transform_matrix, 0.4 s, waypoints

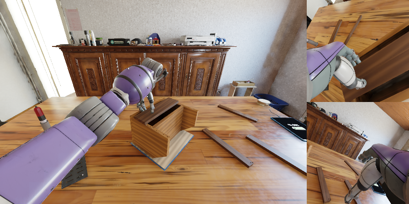R 539 -350 302, 51 13 -85, 86 0 52, 96, tips 15 -12 123, 21 106 124, 4 106 125, -13 107 122. L 688 187 216, -13 -26 -96, -44 -85 29, 45, tips 15 -18 125, 24 -77 126, 7 -77 126, -10 -40 66. Base. Head 15 28. Camera 187 24 539, 86 23 -47, 26 -97 0
right matrix: -0.066 0.856 0.513 0.539 0.992 0.001 0.126 -0.350 0.107 0.517 -0.849 0.302; gripper: 0.096; thumb: 0.015 -0.012 0.123; index: 0.021 0.106 0.124; middle: 0.004 0.106 0.125; ring: -0.013 0.107 0.122
left matrix: 0.891 -0.435 -0.127 0.688 -0.453 -0.852 -0.263 0.187 0.006 0.292 -0.956 0.216; gripper: 0.045; thumb: 0.015 -0.018 0.125; index: 0.024 -0.077 0.126; middle: 0.007 -0.077 0.126; ring: -0.010 -0.040 0.066
base: 0.000 0.000 0.000
head: 0.261 0.484

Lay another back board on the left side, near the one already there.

right matrix: -0.069 0.856 0.513 0.539 0.992 0.004 0.126 -0.350 0.106 0.517 -0.849 0.302
left matrix: 0.891 -0.436 -0.128 0.691 -0.454 -0.851 -0.264 0.193 0.007 0.293 -0.956 0.270; gripper: 0.042; index: 0.023 -0.076 0.126; middle: 0.006 -0.075 0.126
